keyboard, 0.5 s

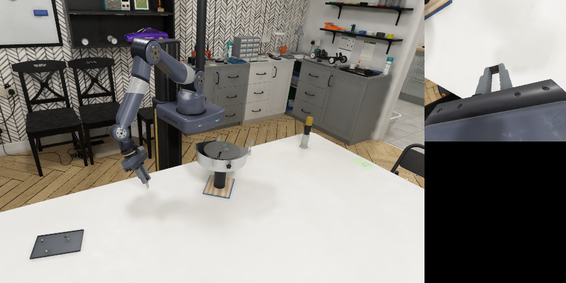R -243 708 986, 44 89 -12, -33 4 -94, 18. Base. Camera 776, 2 46 89, 100 -5 0

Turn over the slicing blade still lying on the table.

> d2 f23 w1 k8 q2 l17 x3
